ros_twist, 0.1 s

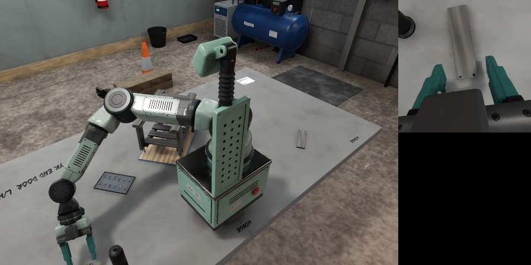R 84 504 813, -62 17 -77, 26 96 0, 60. Camera -491 473 1644, 63 -48 -61, -62 -79 -2

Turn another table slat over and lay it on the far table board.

twist: {linear: {x: -0.089, y: 0.024, z: -0.055}, angular: {x: 0.00, y: 0.00, z: 0.00}}
gripper: {position: 0.060}
